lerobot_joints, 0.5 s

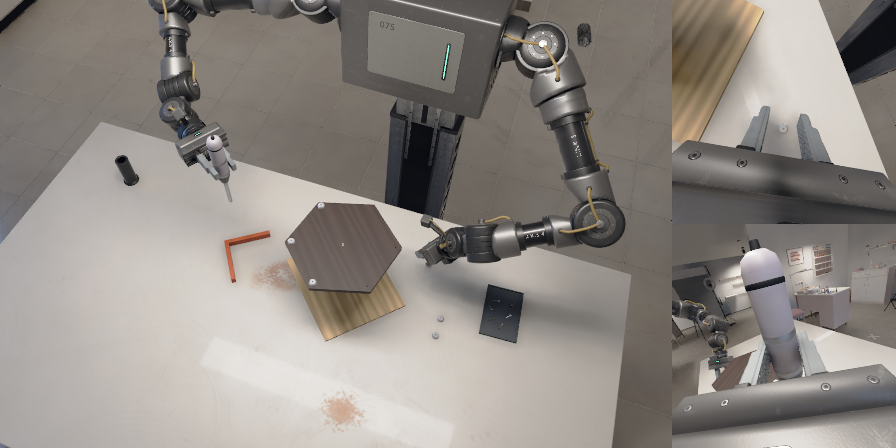R joints 48 81 -80 113 16 31 -111, 492 -312 402, 49 87 0, 87 -49 1, 34. L joints 51 40 -91 108 -55 -8 -153, 316 143 76, -26 -45 -85, -87 49 0, 36. Torso joints 859. Base. Camera 1138 277 1402, -50 -24 -83, -40 92 -3
{"right_j1.pos": 48.3, "right_j2.pos": 80.9, "right_j3.pos": -80.2, "right_j4.pos": 113.1, "right_j5.pos": 16.1, "right_j6.pos": 31.2, "right_j7.pos": -111.1, "right_grip.pos": 31, "left_j1.pos": 51.3, "left_j2.pos": 40.2, "left_j3.pos": -91.2, "left_j4.pos": 108.0, "left_j5.pos": -55.4, "left_j6.pos": -7.6, "left_j7.pos": -153.3, "left_grip.pos": 33, "t1.pos": 858.9, "forward.pos": 0.0, "left.pos": 0.0, "turn_left.pos": 0.0}

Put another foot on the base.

{"right_j1.pos": 48.3, "right_j2.pos": 80.9, "right_j3.pos": -80.2, "right_j4.pos": 113.2, "right_j5.pos": 16.2, "right_j6.pos": 31.2, "right_j7.pos": -111.1, "right_grip.pos": 0, "left_j1.pos": 47.8, "left_j2.pos": 39.8, "left_j3.pos": -92.4, "left_j4.pos": 101.8, "left_j5.pos": -51.6, "left_j6.pos": -7.2, "left_j7.pos": -160.7, "left_grip.pos": 33, "t1.pos": 859.0, "forward.pos": 0.0, "left.pos": 0.0, "turn_left.pos": 0.0}
